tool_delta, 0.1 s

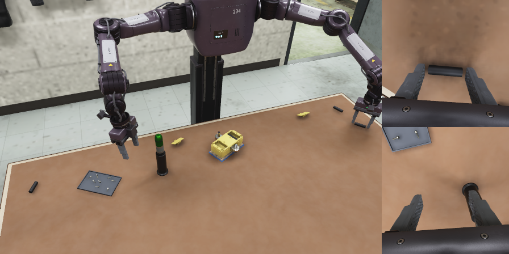R -233 814 823, 13 99 -5, 38 0 93, 66. L 811 954 1137, 0 100 0, -83 0 56, 58. Base. Camera 1736, -1 65 76, 100 1 0

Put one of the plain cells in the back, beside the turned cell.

L500500500500500500492 B500500500
